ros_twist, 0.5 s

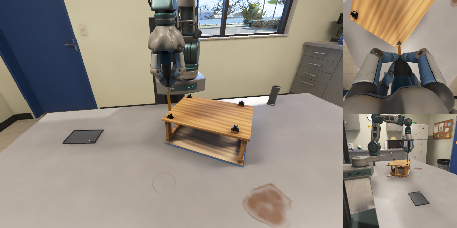R 519 -74 285, 0 -1 -100, 70 -72 0, 16, tips 0 -17 154, 17 0 155, 0 18 155, -17 0 155. Base. Camera 1024 -125 448, -86 10 -51, 14 99 -4

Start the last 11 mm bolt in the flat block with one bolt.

twist: {linear: {x: 0.003, y: 0.012, z: -0.020}, angular: {x: 0.00, y: 0.00, z: 0.00}}
gripper: {position: 0.001}
thumb: {thumb_x: 0.000, thumb_y: 0.000, thumb_z: 0.000}
index: {index_x: 0.000, index_y: 0.000, index_z: 0.000}
middle: {middle_x: 0.000, middle_y: 0.000, middle_z: 0.000}
ring: {ring_x: 0.000, ring_y: 0.000, ring_z: 0.000}
cmd_vel: {linear: {x: 0.000, y: 0.000}, angular: {z: 0.000}}
